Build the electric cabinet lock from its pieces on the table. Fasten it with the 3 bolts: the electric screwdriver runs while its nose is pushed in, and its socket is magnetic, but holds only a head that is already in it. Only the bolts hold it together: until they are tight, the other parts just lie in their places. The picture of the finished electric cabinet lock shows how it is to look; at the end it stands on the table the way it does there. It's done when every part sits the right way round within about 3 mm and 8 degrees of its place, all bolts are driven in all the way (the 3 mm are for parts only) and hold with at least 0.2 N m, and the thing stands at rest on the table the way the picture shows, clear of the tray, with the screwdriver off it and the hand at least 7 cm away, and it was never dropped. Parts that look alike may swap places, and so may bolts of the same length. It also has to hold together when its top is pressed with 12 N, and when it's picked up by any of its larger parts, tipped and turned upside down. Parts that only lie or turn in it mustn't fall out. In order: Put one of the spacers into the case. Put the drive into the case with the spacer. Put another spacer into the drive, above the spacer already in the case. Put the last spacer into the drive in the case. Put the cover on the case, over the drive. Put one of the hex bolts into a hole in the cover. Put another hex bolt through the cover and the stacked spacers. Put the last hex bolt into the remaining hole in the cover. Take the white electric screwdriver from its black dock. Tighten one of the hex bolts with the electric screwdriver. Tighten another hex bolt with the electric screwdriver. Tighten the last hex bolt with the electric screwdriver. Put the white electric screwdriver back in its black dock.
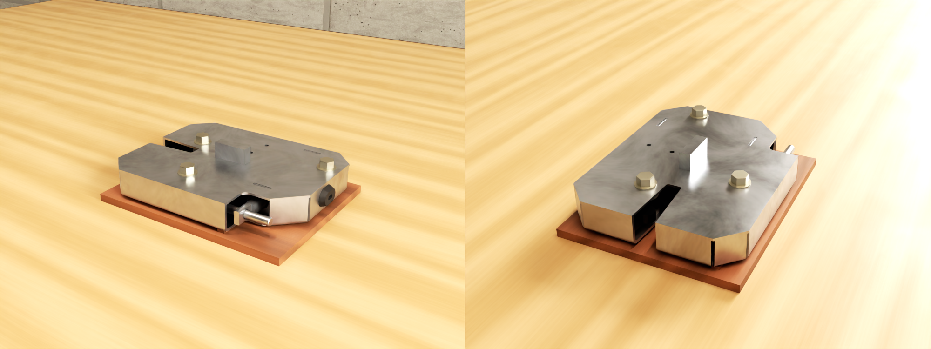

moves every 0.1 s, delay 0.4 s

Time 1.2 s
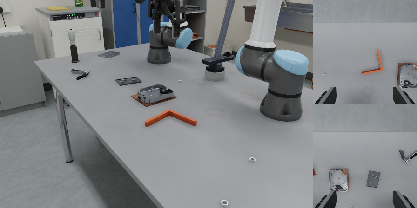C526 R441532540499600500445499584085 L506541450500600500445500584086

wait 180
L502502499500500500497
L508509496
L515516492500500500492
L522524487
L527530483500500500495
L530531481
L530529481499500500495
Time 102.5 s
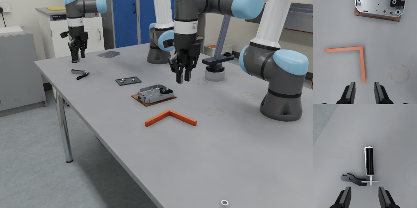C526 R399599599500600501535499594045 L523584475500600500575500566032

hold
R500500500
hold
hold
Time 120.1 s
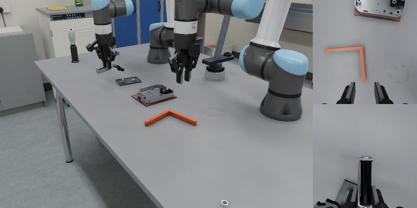C526 R442600562500600505422496563020 L523584475500600500575500566032

R522499479498482499500
R523500479498482499500
R524500479499482499500
R525500478499481499500
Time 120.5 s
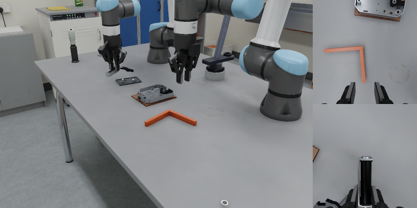C526 R452600552499600504408497539020 L523584475500600500575500566032

R525500478499481500500
R524500478499482500500
R523500477499482499500
R523500477499482499500
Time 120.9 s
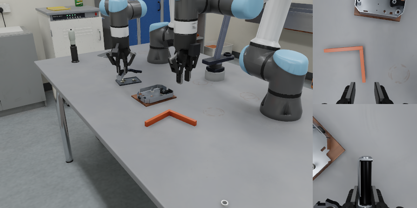C526 R462600543499600502401499512020 L523584475500600500575500566032

R523499478498482500500
R523499479498481500500
R524498479499481500500
R524501479499482500500
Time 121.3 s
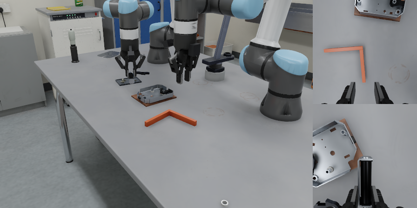C526 R473600533499600501401499483020 L523584475500600500575500566032

R523504480499483500500
R518513485499487499500
R510520492499493500500
R504520498499497500500
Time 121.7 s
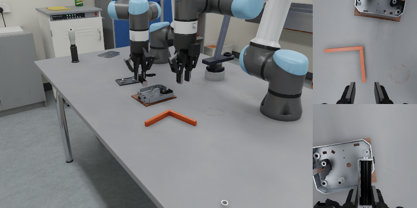C526 R483600523498600500410498456020 L523584475500600500575500566032

R501516500
R500508500
R499502500
hold
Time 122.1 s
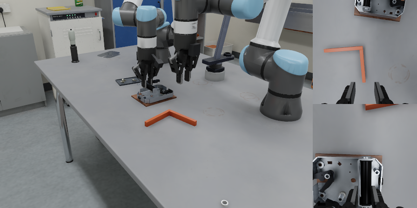C526 R490607517498600499419498442020 L523584475500600500575500566032

hold
hold
hold
hold
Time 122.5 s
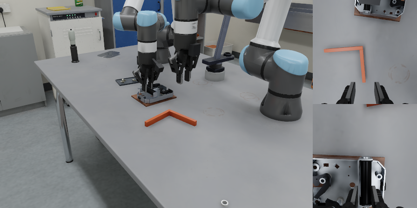C526 R489610517498600498419498442020 L523584475500600500575500566032

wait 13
R499500501
R496501505500500499500
R494503508
R496505506
R498505503
R499503501501500500500
hold
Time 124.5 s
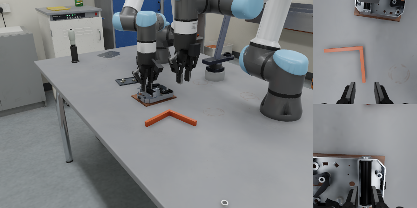C526 R489610518499600498419498442020 L523584475500600500575500566032

hold
hold
R500499500
hold
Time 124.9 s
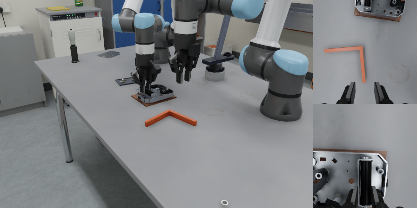C526 R487613520499600498419499442020 L523584475500600500575500566032

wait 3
R500500500
R500501500
R500502500
R500502501
R500502501
R500502500
hold
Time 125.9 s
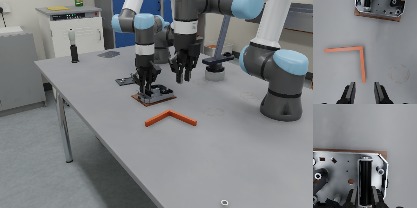C526 R487613520499600499419499442020 L523584475500600500575500566032

R500501500
hold
hold
hold
